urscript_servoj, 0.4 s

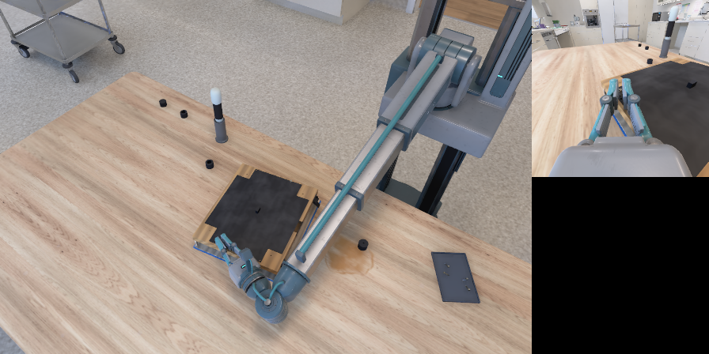R joints 2 74 207 215 -85 -105 -73, 829 -249 93, -31 -95 -2, -95 31 0, 6. Torso joints 605. Base. Camera 1217 200 1032, -52 -40 -76, -59 81 -2
servoj([0.0384, 1.2987, 0.207, 0.215, -1.4766, -1.8300, -1.2807])
rq_move(239)
set_torso([0.605])
set_base([0.000, 0.000, 0.0000])

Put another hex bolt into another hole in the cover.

servoj([0.0399, 1.2979, 0.207, 0.215, -1.4791, -1.8290, -1.2685])
rq_move(255)
